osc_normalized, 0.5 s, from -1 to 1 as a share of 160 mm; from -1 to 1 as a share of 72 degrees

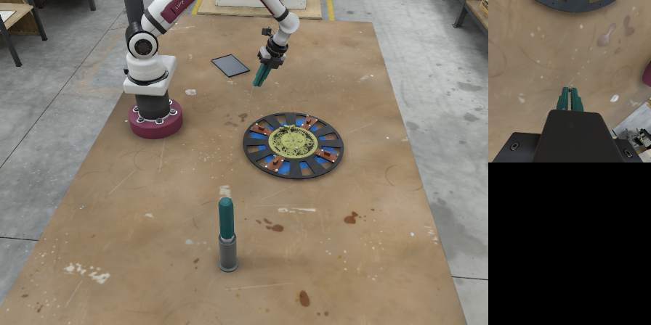R 317 188 817, -37 7 -93, -85 -43 31, 5. Camera 385 -996 1563, -7 72 -69, 100 10 0

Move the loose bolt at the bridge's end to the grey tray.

[-0.401, 0.672, -0.021, 0.409, 0.165, 0.079, 0.84]
